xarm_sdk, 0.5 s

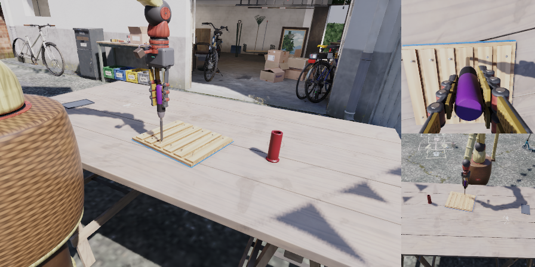R 474 -168 183, 0 0 -100, 19 98 0, 30. Base. Camera -214 -667 437, 82 40 -41, 46 -89 4
arm.set_servo_cartesian([473.5, -167.6, 182.5, -179.8, 0.0, 168.8])
arm.set_gripper_position(190)
base.move(0.0, 0.0, 0.0)

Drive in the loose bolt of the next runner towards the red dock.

arm.set_servo_cartesian([472.7, -167.0, 170.3, -179.8, 0.0, 168.8])
arm.set_gripper_position(0)
